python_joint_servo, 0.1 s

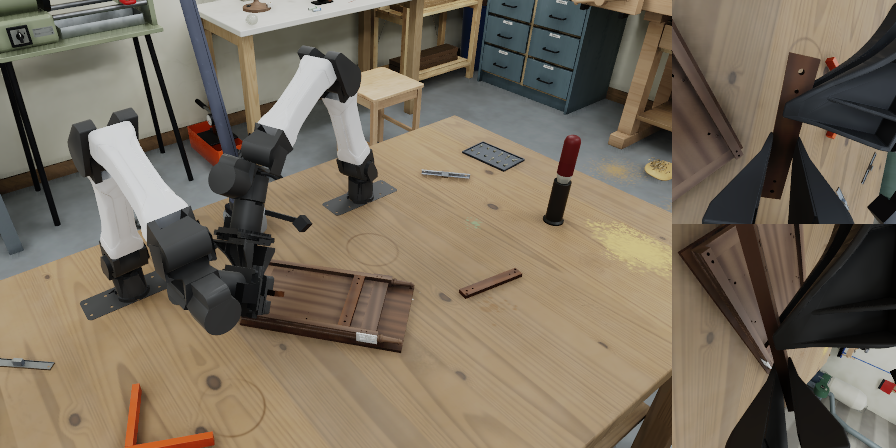R joints 4 14 102 61 34 -20, 350 -146 127, -2 83 -56, -42 50 76, 9. L joints 69 19 98 23 102 -106, 316 -145 122, 42 -50 -76, 3 -83 56, 21. Camera 1027 -464 782, -67 47 -58, 59 81 -2
right.servo_j([0.071, 0.240, 1.773, 1.063, 0.593, -0.342])
right.gripper.move(0.009)
left.servo_j([1.197, 0.336, 1.714, 0.409, 1.779, -1.851])
left.gripper.move(0.021)

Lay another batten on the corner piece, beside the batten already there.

right.servo_j([0.071, 0.240, 1.773, 1.063, 0.592, -0.342])
right.gripper.move(0.020)
left.gripper.move(0.018)
